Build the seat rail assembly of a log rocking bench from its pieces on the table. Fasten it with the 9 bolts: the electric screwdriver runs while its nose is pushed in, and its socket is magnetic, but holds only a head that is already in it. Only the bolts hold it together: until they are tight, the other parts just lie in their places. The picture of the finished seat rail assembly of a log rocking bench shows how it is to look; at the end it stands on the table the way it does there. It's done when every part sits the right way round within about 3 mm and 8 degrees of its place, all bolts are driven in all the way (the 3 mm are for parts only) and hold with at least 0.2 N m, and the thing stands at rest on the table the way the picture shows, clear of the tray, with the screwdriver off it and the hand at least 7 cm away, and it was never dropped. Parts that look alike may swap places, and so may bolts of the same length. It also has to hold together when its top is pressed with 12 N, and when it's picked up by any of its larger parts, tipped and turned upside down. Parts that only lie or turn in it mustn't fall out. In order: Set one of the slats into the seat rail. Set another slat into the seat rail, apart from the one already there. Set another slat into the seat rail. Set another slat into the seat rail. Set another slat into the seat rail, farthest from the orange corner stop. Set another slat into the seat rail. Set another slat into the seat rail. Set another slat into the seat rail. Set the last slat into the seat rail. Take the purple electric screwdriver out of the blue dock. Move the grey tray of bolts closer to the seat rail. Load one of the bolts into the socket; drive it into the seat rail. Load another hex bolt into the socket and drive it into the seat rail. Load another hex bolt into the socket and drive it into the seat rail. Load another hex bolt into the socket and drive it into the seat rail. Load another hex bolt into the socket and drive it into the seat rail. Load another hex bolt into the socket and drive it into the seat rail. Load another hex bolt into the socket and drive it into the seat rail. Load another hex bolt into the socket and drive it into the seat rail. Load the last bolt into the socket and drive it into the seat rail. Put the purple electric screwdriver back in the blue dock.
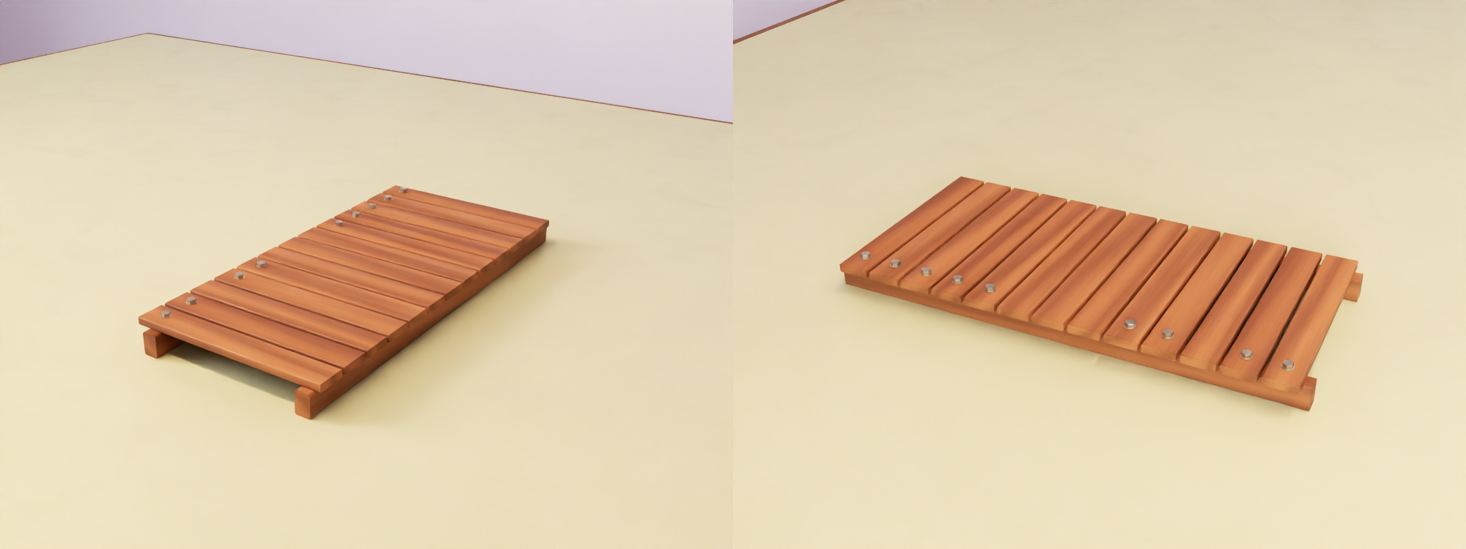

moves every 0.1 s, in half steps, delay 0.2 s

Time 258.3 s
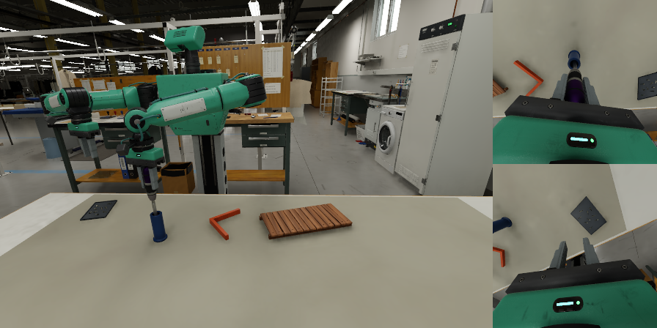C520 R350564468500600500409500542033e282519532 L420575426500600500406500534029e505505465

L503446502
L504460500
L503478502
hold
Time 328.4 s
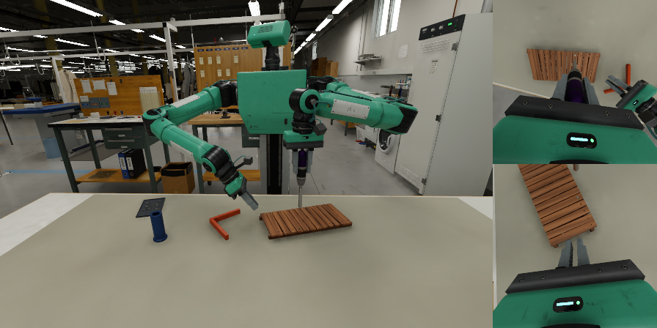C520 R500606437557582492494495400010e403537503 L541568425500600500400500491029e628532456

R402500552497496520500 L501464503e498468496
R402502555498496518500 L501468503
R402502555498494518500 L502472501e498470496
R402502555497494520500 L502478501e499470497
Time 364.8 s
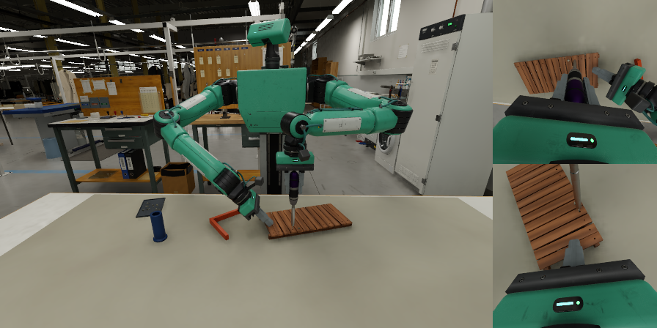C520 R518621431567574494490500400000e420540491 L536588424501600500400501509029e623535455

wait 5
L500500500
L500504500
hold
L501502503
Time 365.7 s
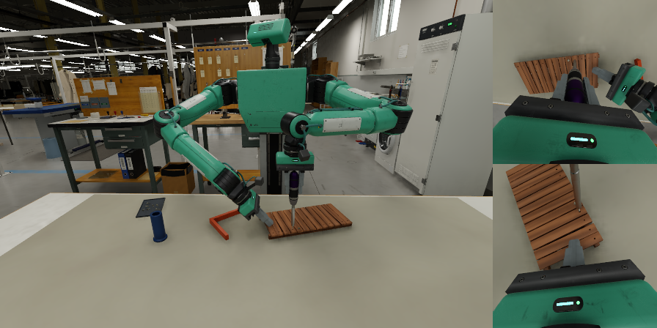C520 R518621431567574494490500400000e420540491 L536588424501600500400501509029e623535455

L501502503
hold
hold
L500500500
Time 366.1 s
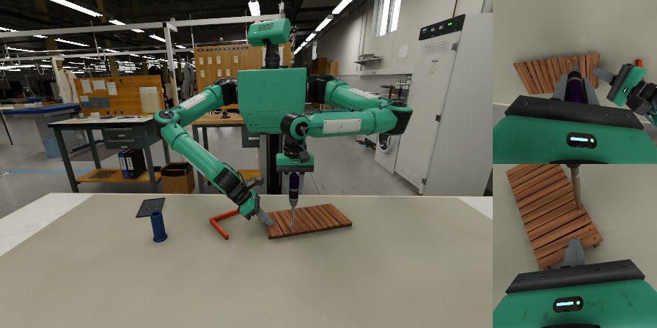C520 R518621431567574494490500400000e420540491 L536589424501600500400501509029e623535455

hold
hold
hold
hold
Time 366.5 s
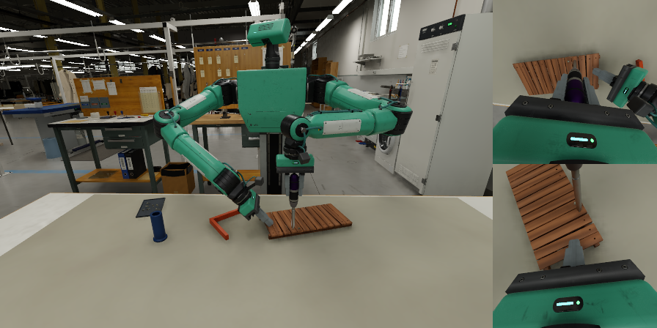C520 R518621431567574494490500400000e420540491 L536589424501600500400501509029e623536455

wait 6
L501502503
L499508502
L499510502
L499512502
hold
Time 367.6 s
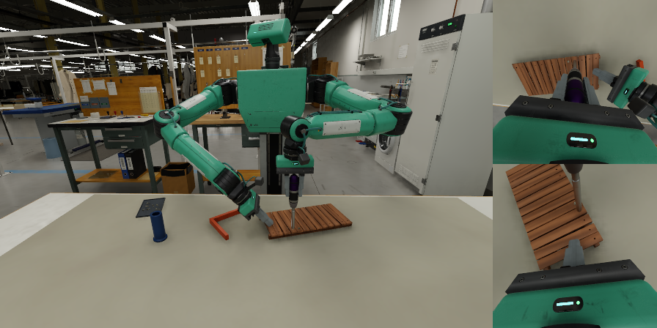C520 R518621431567574493490500400000e420540491 L536590424501600500400501509029e623536455

hold
L501508503
hold
L501510503
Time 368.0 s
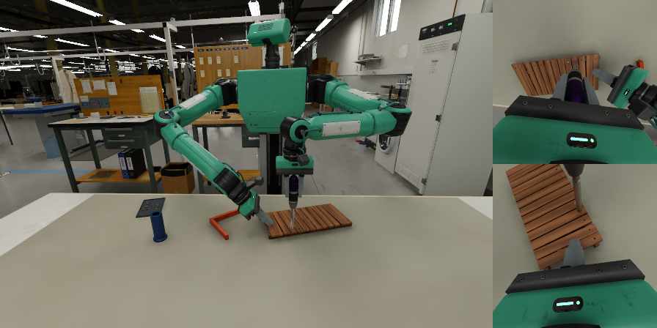C520 R518621431567574493490500400000e420540491 L536591424501600500400501509029e623536455

hold
hold
hold
L501510503
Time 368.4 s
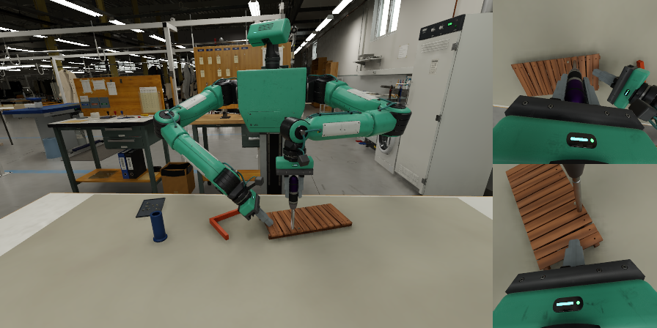C520 R518621431567574493490500400000e420540491 L536591424501600500400501509029e623537455

hold
hold
hold
L501510503
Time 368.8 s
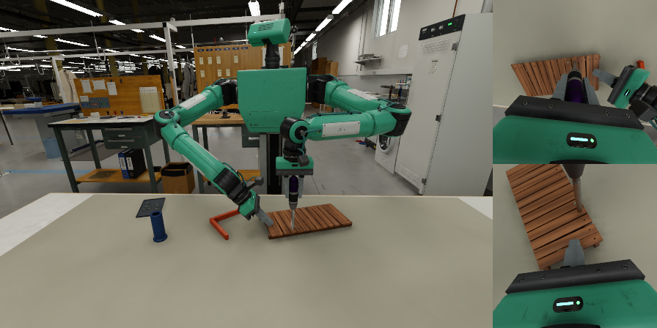C520 R518621431567574493490500400000e420540491 L536592424501600500400501509029e623537455

hold
hold
hold
hold
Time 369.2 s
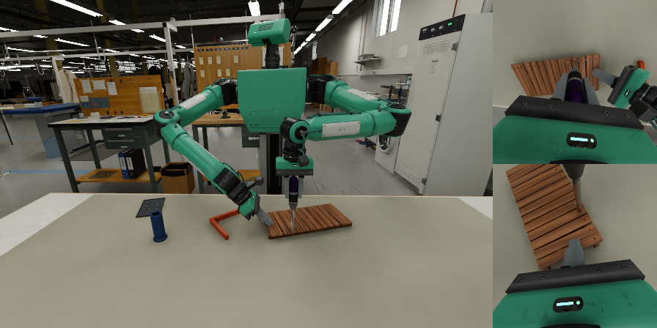C520 R518621431567574493490500400000e420540491 L536592424501600500400501509029e623537455

L501510503
hold
hold
L501510503
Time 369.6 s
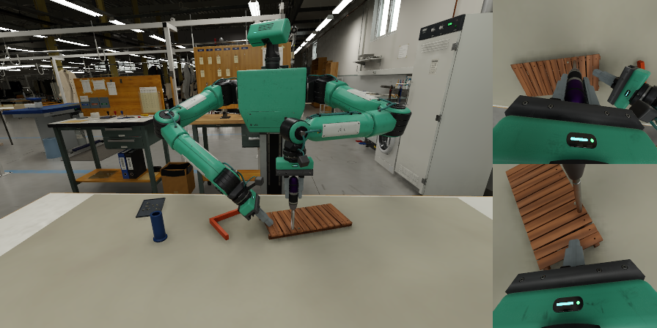C520 R518621431567574493490500400000e420540491 L536592424501600500400501509029e623537455

hold
hold
L501510503
hold
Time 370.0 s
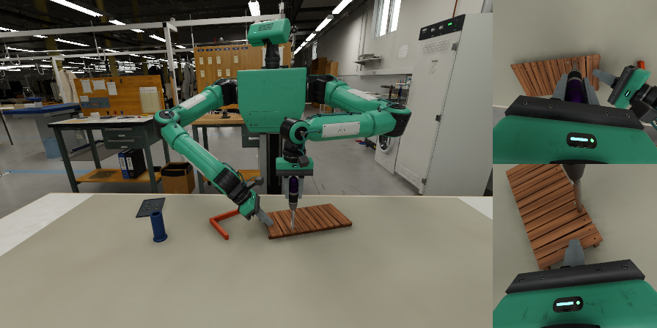C520 R518621431567574493490500400000e420540491 L536592424501600500400501509029e623537455

L501510503
hold
L501510503
hold
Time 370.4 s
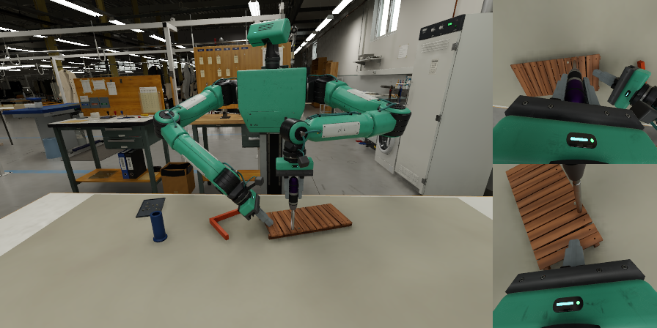C520 R518621431567574493490500400000e420540491 L535592424501600500400501509029e623537455

L501510503
hold
L501510503
hold
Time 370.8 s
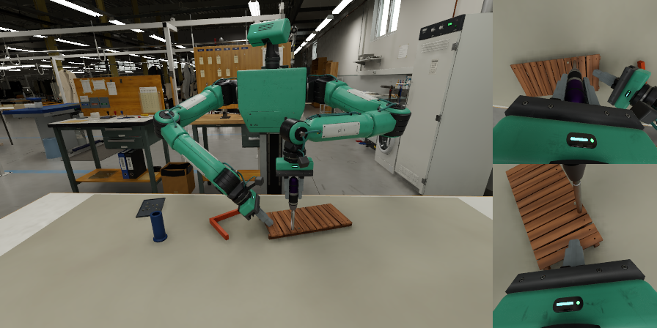C520 R518621431567574493490500400000e420540491 L535592424501600500400501509029e623537455

L501510503
hold
L501512503
hold
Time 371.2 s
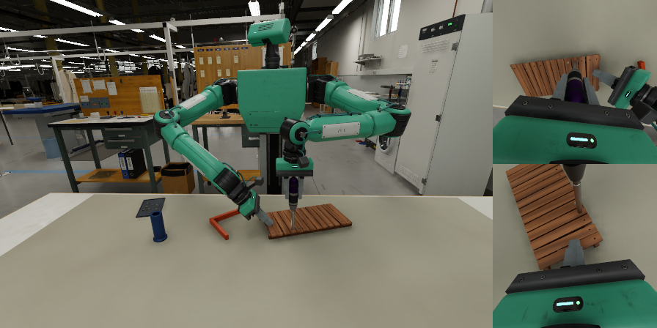C520 R518621431567574493490500400000e420540491 L536592424501600500400501508029e623537455

hold
hold
hold
Le461672551
hold
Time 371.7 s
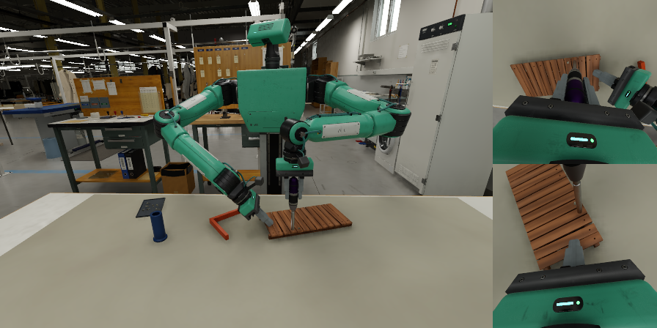C520 R518621431567574493490500400000e420540491 L536592424501600500400501509029e623537455

L506510501
L506502501e505520510
L502496504e507482493
L500494504
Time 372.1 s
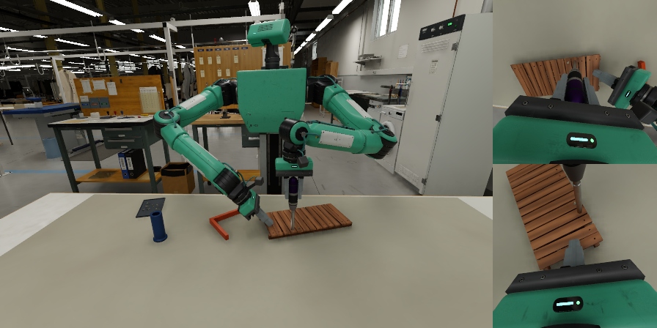C520 R518621431567574493490500400000e420540491 L536592424501600500400501509029e618557461

L501492503e501484494
L501486503
L501472503e501476491
L501466503e504464486
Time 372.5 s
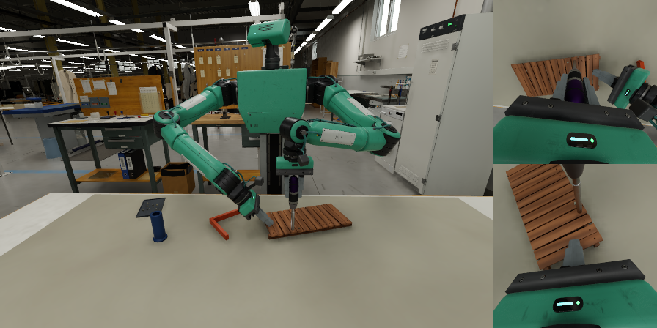C520 R518621431567574494490500400000e419540491 L536590424501600500400501509029e619554460

L500472500
L500486500
hold
L502498501
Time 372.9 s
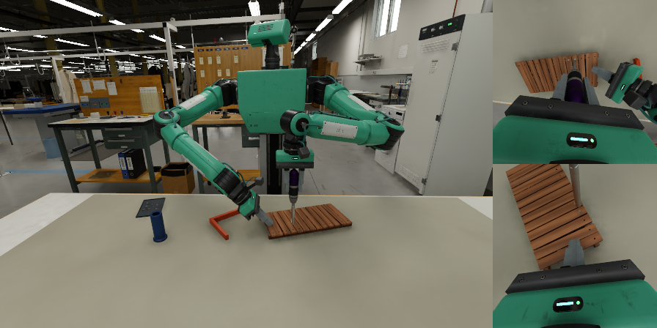C520 R518621431567574494490500400000e419540491 L535586424501600500400501509029e620549458

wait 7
R500504504 L499494502
R500496504 L501486503
R495482504 L501478503e500482493
R491462504 L501472503
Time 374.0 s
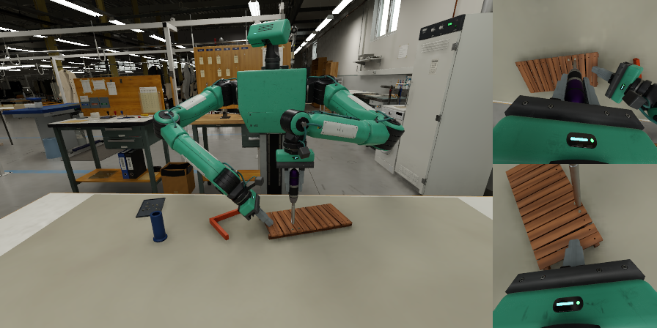C520 R518621431567574494490500400000e419539491 L536585424501600500400501509029e620549458

R479446508504506500500 L499466502e502466489
R463436515512516503500 L498462503e502460489
R440444524522528507510 L499458502e501460491
R418462534530536509500 L501456503e502456489
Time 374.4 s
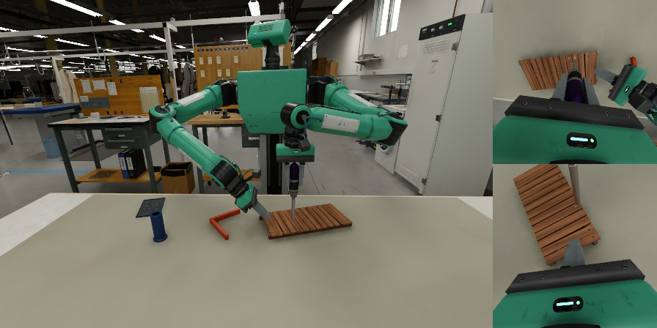C520 R515613432566575493487503401000e416535492 L536580424501600500400501509029e621544456

R404482541534544509500 L501454503e502456489
R399494545536550511500 L499452502e499458490
R398496547538554512500 L500450500e500454493
R398502550538558512500 L502456501e501456494
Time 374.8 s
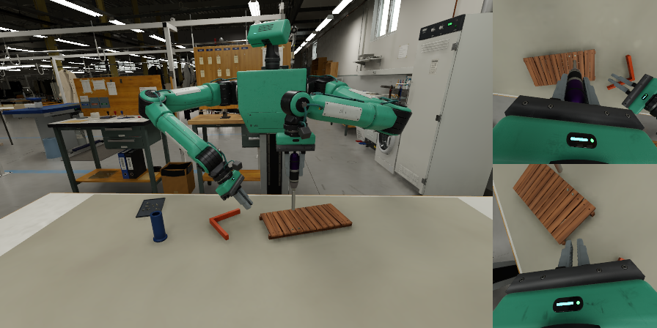C520 R497606439559580492459522411010e405520498 L536571424501600500400501509029e622535454

R401502549538562512500e457468551 L503462502
R402502548537564513500e450494561 L502468504e495482497
R403500543537566513500e448506564 L499470502
R405498540533566511500e453510565 L499472502
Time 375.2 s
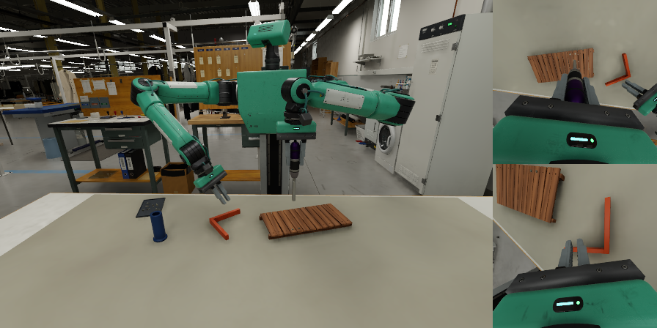C520 R473607450547588491421538452010e392509512 L536562424501600500400501509029e622526453

R407504544532568513500e460512565 L501484503e499484497
R410500543529568513500e463512564
R411498541528570512500 Le498496499
R409498540526572511500e471508562 L502494504
